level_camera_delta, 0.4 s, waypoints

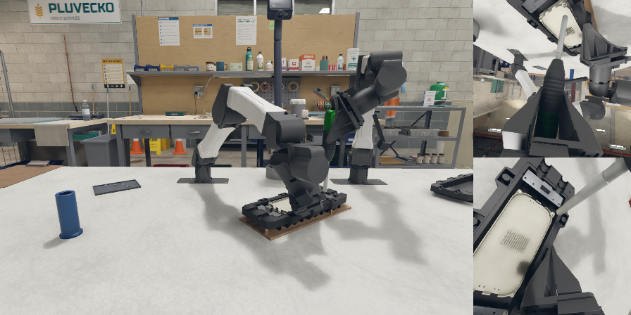R 207 259 623, 56 80 22, 82 -51 -25, 2. L 251 106 685, -84 53 11, -18 -7 -98, 35. Camera 312, 0 22 98, 100 0 0

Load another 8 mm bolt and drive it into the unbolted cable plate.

R500500500500500500501 L500500500500500500490
